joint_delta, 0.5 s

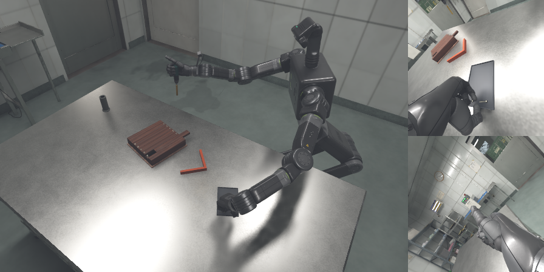R joints 71 7 -40 67 -16 -40 142, 804 -45 293, 76 65 3, 65 -76 -1, 0, tips 65 95 80, 22 42 69, 5 41 70, -12 39 69, -29 46 72. L joints 59 66 -27 36 93 -95 -95, 431 646 21, -5 7 -100, -54 84 9, 0, tips 18 -36 107, 19 -58 108, 6 -43 74, -10 -40 66, -21 -39 59. Torso joints 190. Base. Camera 507 1293 1059, 5 -73 -68, -100 -7 1

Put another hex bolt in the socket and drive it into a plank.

R501501499500504498497500t499500500i500501496m500501496r500500497l500500499 L436509516541528521495500t500500499i500500500m500500500r500500499l500500500 B500500500
